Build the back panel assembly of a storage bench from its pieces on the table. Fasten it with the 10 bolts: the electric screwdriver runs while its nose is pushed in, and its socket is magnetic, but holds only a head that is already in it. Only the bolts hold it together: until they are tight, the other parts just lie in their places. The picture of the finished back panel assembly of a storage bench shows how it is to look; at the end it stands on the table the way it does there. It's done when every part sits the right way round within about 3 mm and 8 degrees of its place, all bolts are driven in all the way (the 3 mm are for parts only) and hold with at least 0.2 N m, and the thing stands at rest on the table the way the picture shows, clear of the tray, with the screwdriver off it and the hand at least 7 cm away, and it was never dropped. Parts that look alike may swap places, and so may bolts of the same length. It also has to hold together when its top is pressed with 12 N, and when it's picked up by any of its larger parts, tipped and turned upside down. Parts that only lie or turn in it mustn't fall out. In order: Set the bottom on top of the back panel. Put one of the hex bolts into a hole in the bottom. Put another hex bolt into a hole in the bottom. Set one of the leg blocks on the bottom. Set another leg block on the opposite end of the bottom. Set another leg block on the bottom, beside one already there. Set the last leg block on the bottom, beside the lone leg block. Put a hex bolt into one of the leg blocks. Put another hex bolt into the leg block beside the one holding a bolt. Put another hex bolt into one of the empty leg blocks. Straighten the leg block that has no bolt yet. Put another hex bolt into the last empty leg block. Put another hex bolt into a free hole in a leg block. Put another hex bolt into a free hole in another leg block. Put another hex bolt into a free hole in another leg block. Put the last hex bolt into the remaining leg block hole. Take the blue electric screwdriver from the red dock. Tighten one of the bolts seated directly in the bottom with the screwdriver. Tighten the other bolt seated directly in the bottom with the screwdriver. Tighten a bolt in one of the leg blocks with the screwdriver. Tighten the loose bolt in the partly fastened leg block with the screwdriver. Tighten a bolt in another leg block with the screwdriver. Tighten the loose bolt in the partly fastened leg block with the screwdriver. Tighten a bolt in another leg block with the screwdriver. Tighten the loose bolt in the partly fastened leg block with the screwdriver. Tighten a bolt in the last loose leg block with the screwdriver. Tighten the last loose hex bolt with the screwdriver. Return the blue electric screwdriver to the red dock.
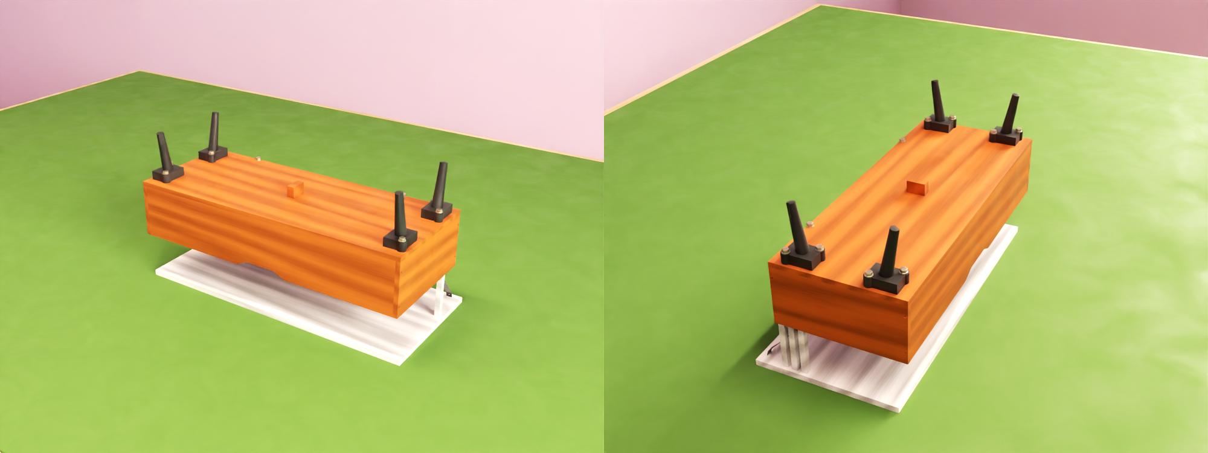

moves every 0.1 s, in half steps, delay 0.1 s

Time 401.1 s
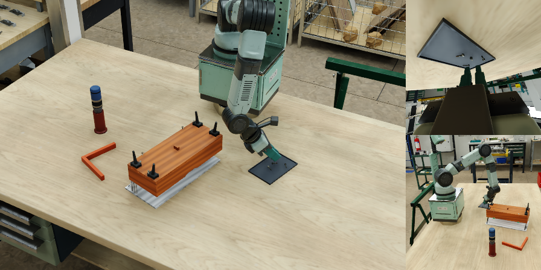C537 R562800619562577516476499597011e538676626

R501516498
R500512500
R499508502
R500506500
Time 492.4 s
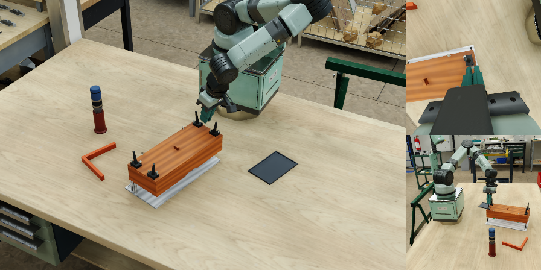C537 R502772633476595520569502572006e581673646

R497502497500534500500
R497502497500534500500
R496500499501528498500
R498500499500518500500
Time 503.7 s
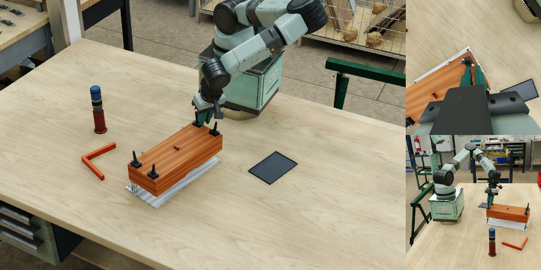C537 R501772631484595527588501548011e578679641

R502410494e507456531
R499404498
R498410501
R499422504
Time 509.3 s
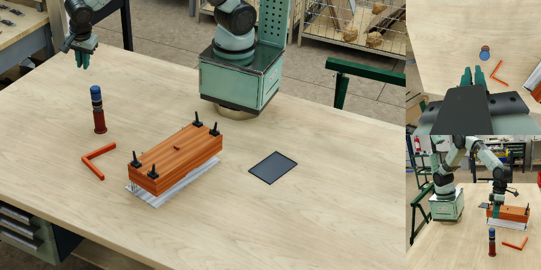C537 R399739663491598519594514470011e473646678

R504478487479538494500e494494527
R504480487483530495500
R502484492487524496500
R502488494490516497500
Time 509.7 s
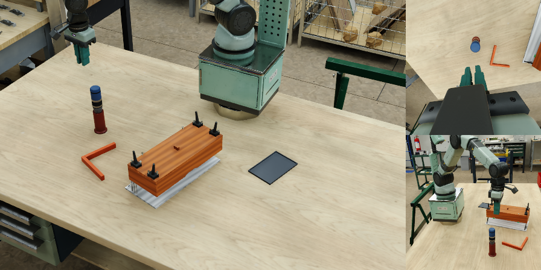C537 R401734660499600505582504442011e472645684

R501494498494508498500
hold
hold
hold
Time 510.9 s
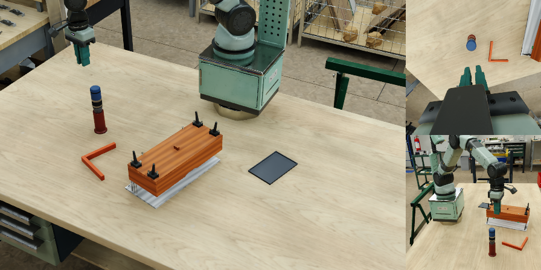C537 R401736659500600500577500436021e472645686

R500574500500502500538
R499578502500500500500
R499578502
R500570500
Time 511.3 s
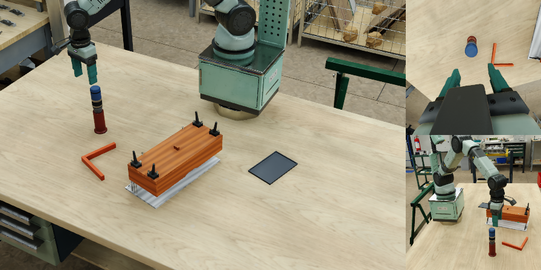C537 R401752659500600500577500436066e467650683

R500560500
R500546500
R500532500
R500516500e493506504
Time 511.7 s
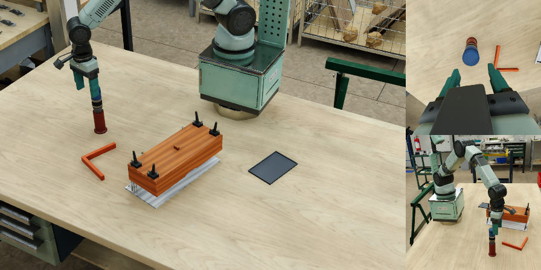C537 R401764659501600500577500436066e462656681

hold
hold
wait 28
R502502501
R508512509
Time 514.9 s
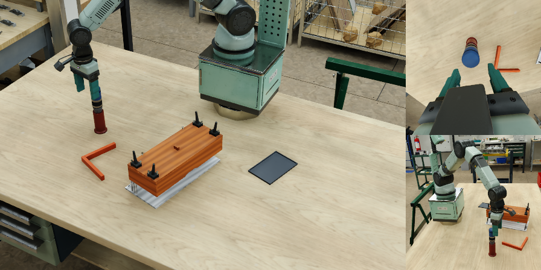C537 R401765659500600500577500436066e461656682

R516524517
R520534525
R524542526500500500484
R519546520
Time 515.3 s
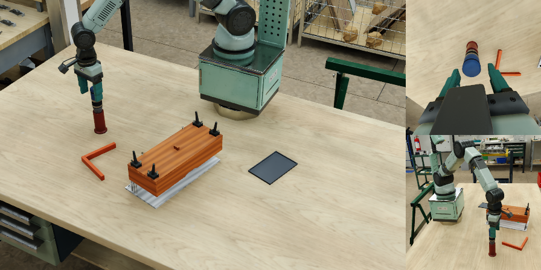C537 R404769663500600500577500436066e461656682

R513548512
R505538506
R501530502
R498516499
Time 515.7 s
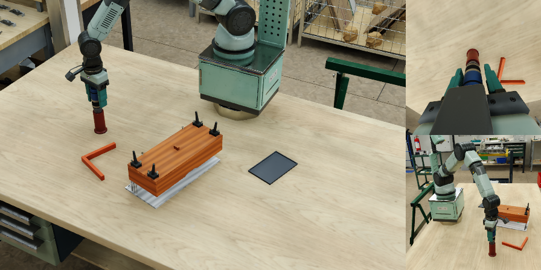C537 R407779666500600500577500436050e458660682

hold
hold
R502500501500500500460
R502500501500500500460
R500500500500500500460
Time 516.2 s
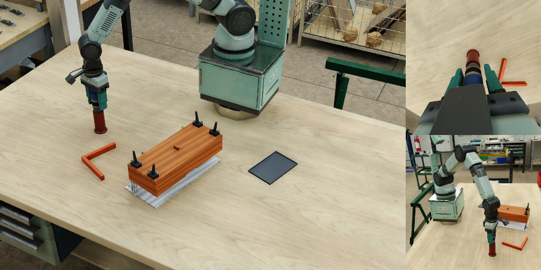C537 R406781666500600500577500436050e458661682

R498500499500500500460
R501500498500500500490
R503500497500500500490
R502500499500500500490
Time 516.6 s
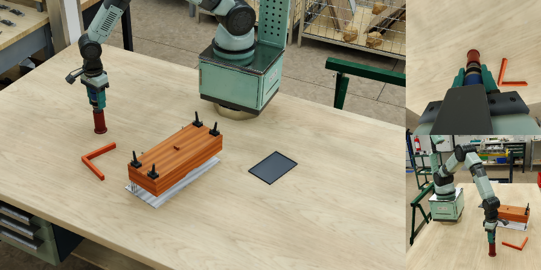C537 R406781666500600500576500436037e458661682

hold
R502500499499500498500
hold
hold
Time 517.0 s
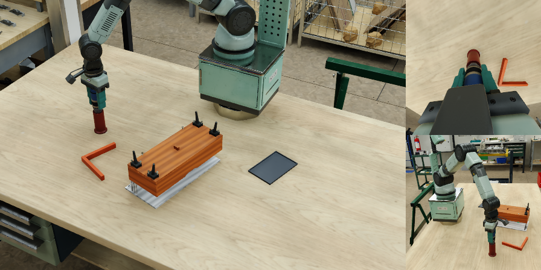C537 R406781666500600500576500435037e458661682

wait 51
R501478496
R501452498
R498418499e530456519
R500400500
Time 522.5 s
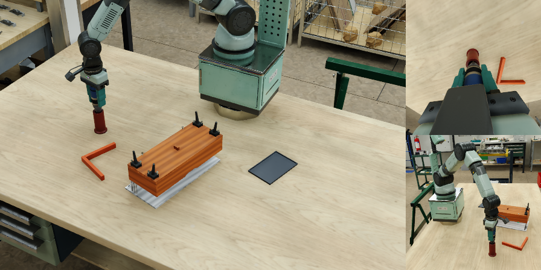C537 R406776665500600500576500435037e460658682

R505402491500492500500
R512422481500482500500
R516446474500472500500
R519472472500466500500
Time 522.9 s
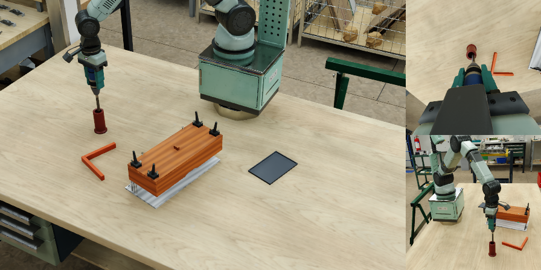C537 R408757663500600500580500440037e468648685

R519488472500462500500
R516492475500462500500
R515492477500462500500
R517492478500462500500e505494506
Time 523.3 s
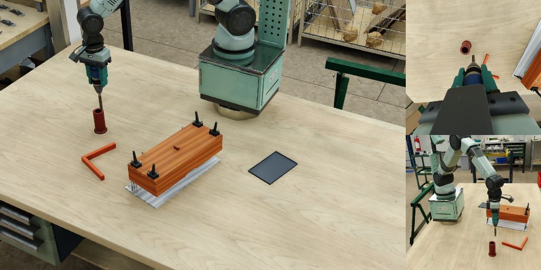C537 R411753658500600500593500464037e471646685

R515494477500464500500
R516494475500462500500
R516492475500462500500
R515492477500464500500
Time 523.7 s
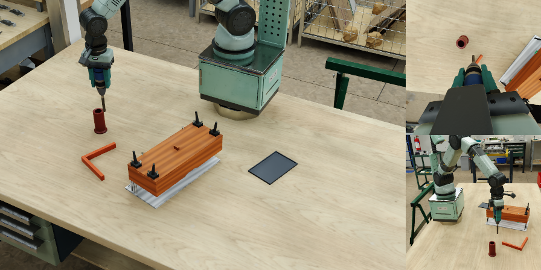C537 R415752653500600501600500492037e472645685

R516494475498464499500
R516494475498462499500
R515494477500462500500
R516494475500462500500
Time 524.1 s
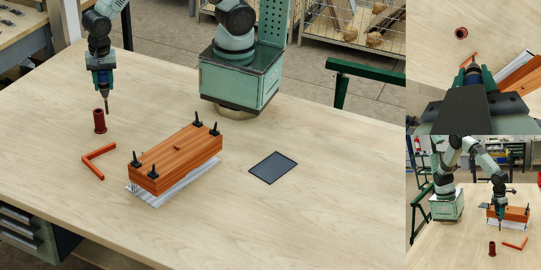C537 R418751648500600500598500520037e473644685

R516496475500462500500e497500503
R514496475500462500500
R513494477500462500500
R513492477500462500500
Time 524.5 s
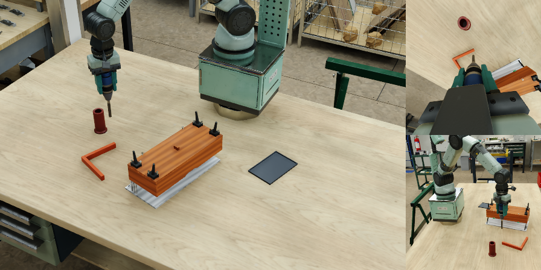C537 R421751642500600500588500547037e472644685

R515494477500462500500
R518494476498462499500
R518494476498462499500
R515494477500464500500
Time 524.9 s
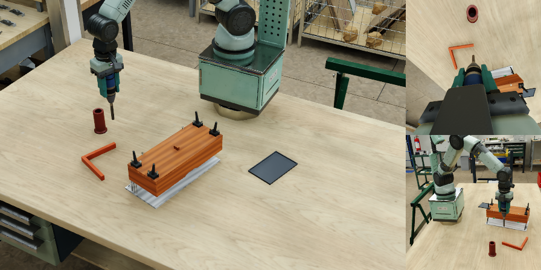C537 R425749637499600500571500570037e473644684

R515494477500462500500
R515494477500462500500
R515492477500462500500
R516494475500462500500e494504500
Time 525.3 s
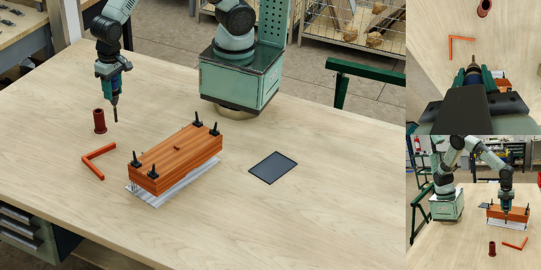C537 R428749632499600500549501587037e473645684

R516494474500462500500
R516496475500462500500
R516496475498462499500
R513494477498462499500
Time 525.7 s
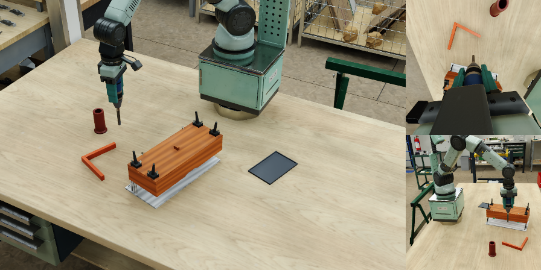C537 R431748627499600500522500597037e472645683

R513494477500462500500
R515494477500462500500
R518494476500462500500
R518496476500462500500
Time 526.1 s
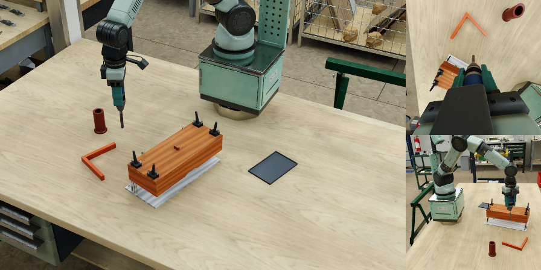C537 R434747622499600499494501600037e471646682

R518496476500464500500
R515496477500462500500e490510497
R516496475500462500500
R515496477500462500500
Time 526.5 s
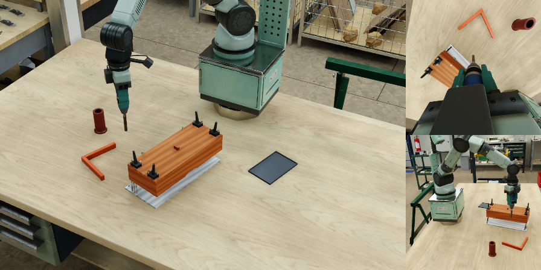C537 R438746617499600499466501594037e470648681

R518496476500462500500
R515496477500462500500
R516496475498462499500
R516496475498462499500
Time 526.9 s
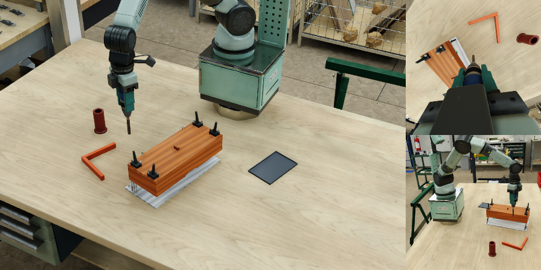C537 R441746612499600499441500581037e469650679

R516496475500462500500
R518496476500462500500
R515496477500464500500
R517496478500464500500e490514491
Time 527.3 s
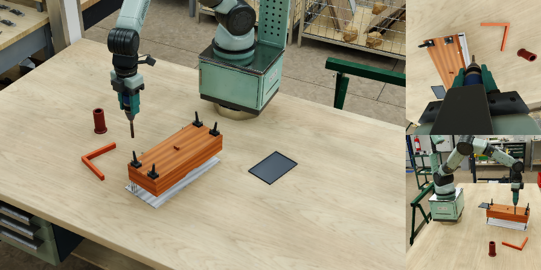C537 R445745606500600499420501561037e468652677

R517496478500462500500
R516496475500462500500
R516494475500462500500
R518496476500462500500
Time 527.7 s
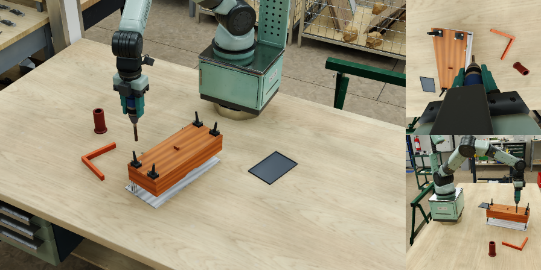C537 R448745601500600499407500536037e467654675

R518496476500462500500
R515496477500464500500
R514498481500468500500
R511498484500474500500
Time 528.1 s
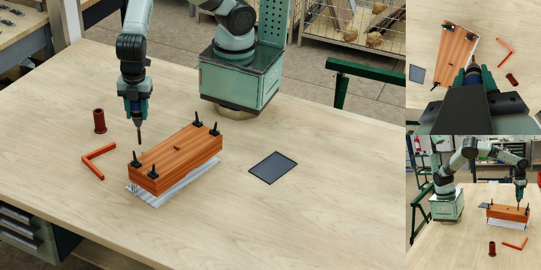C537 R452744596500600499400500509037e466657672

R507498492500484500500
hold
hold
R500498500
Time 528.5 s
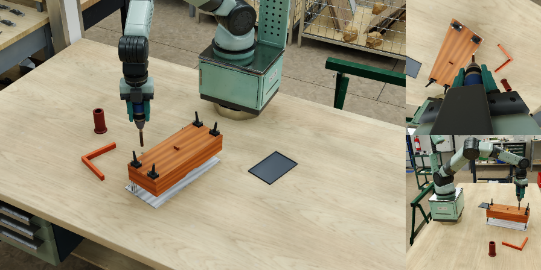C537 R453744594500600499400500496037e466658670

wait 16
R500500500
R500504500
R499508502
R499510502
R499508502
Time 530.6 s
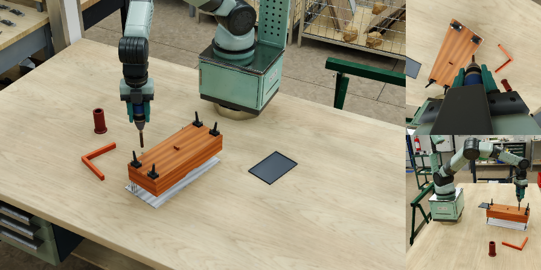C537 R453745594500600499400500496037e466659670

R499508502
R499508502
R500508500
R498508499
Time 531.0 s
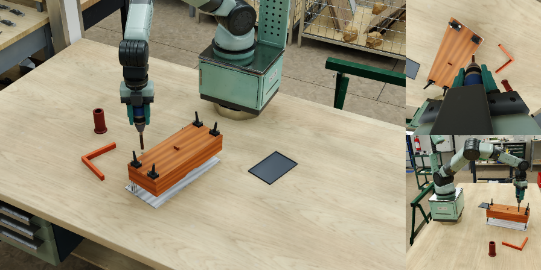C537 R453748595500600499400500496037e465659670

R500508500
R500506500e492510500
R500506500
R499506502
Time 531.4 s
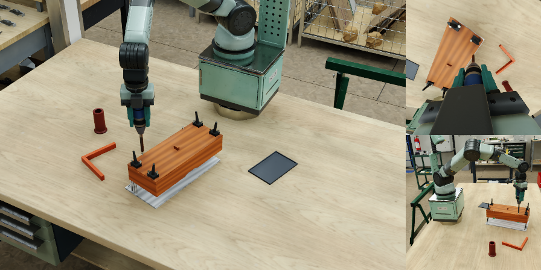C537 R453750595500600499400500496037e464661670

R500506500
R500504500
R500504500
R500504500
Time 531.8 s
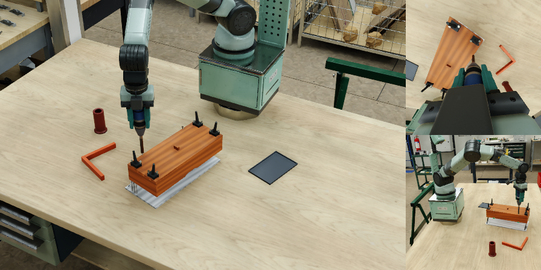C537 R453751595500600499400500496037e464661669

R500506500
R500508500
R500508500
hold
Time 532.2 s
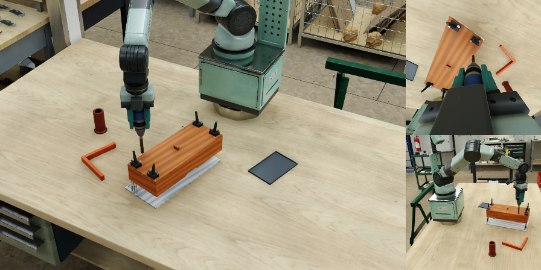C537 R453752595500600499400500496037e464662669

R500506500
hold
R500506500
hold
